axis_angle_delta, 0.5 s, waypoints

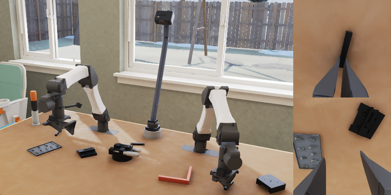R 397 -296 118, -2 3 -100, 4 100 3, 75. L 361 499 14, 0 0 -100, 21 98 0, 10. Camera 1555 667 728, -87 -40 -28, -42 91 2

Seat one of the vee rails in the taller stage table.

right position: 0.0 0.0 0.0
left position: 0.0 0.0 1.8; rotation: -0.49 0.87 0.02 0.6; gripper: 0.0
